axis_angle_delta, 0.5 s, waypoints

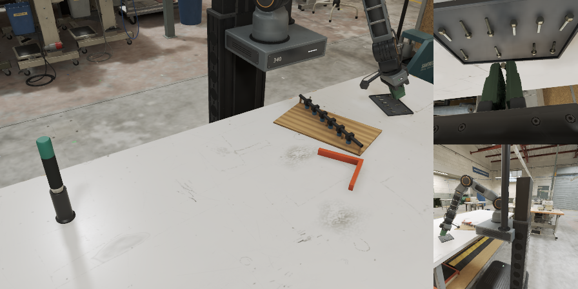R 504 251 46, 21 40 -89, -94 32 -8, 6. Base. Camera 1317 -970 732, -71 41 -57, 50 86 -1

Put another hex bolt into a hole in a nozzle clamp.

position: 3.2 -9.5 -0.6; rotation: -0.89 -0.43 -0.15 28.6; gripper: 0.0
base: 0.0 0.0 0.0
